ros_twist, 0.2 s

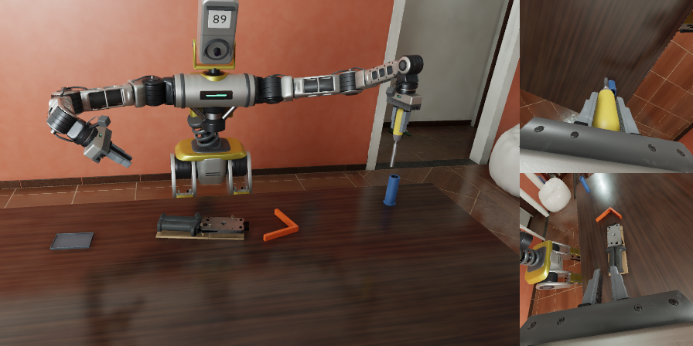R 425 -302 272, -12 74 -66, 97 -4 -23, 16. L 387 585 338, 0 0 -100, -97 -25 0, 31. Base. Camera 1651 -191 823, -87 21 -44, 21 98 5

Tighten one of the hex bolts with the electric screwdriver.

right_twist: {linear: {x: 0.000, y: 0.000, z: 0.000}, angular: {x: 0.00, y: 0.00, z: 0.00}}
right_gripper: {position: 0.016}
left_twist: {linear: {x: 0.092, y: -0.199, z: 0.047}, angular: {x: -0.01, y: 0.00, z: 0.53}}
left_gripper: {position: 0.021}
cmd_vel: {linear: {x: 0.000, y: 0.000}, angular: {z: 0.00}}
